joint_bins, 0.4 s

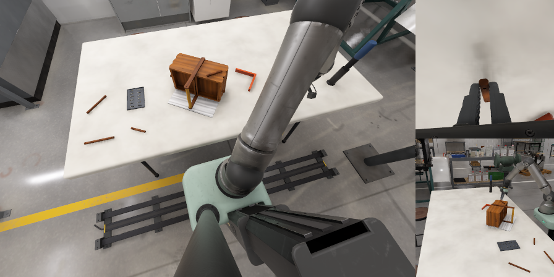R joints 34 32 -27 108 43 44 -96, 378 -397 49, 27 4 -96, -13 99 0, 11. Torso joints 403. Base. Camera -10 134 631, 39 -11 -91, -28 -96 0

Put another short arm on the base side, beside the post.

82 145 96 97 53 162 179 20 128 128 128 128
